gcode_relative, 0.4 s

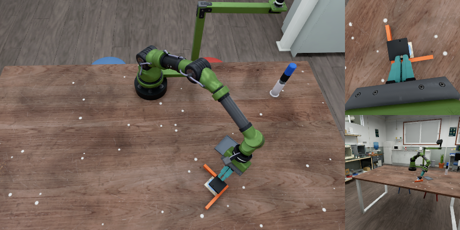R 508 291 79, 31 -36 -88, -76 -65 0, 6. Camera 773 56 1013, -51 4 -86, 4 100 2

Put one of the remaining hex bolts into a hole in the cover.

G91 G1 X-0.7 Y0.7 Z-1.3 A0.6 B1.3 C0.0 S5.8
